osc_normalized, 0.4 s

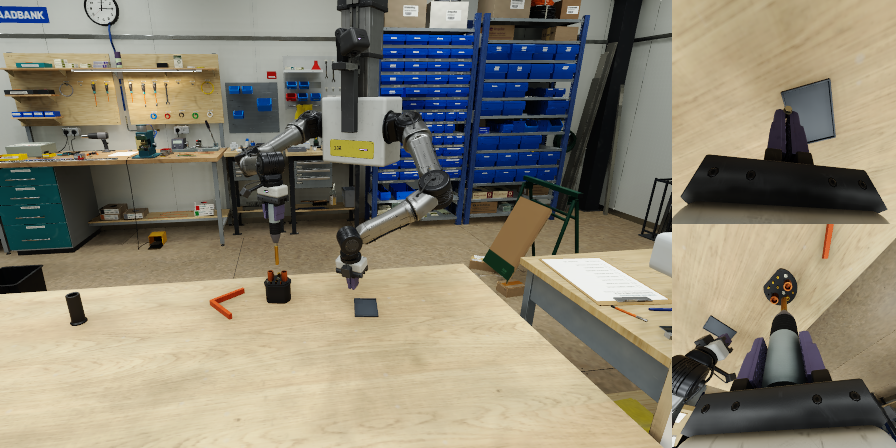R 577 -23 309, 0 0 -100, -10 -100 0, 37. L 479 227 76, -20 -1 -98, -6 100 0, 3. Base. Camera 1534 801 689, -81 -49 -32, -52 86 -1

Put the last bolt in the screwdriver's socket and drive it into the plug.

[0.000, 0.000, 0.000, 0.000, 0.000, 0.000, 1.00, -0.056, -0.192, 0.062, -0.057, 0.335, 0.315, 0.99, 0.000, 0.000, 0.000]
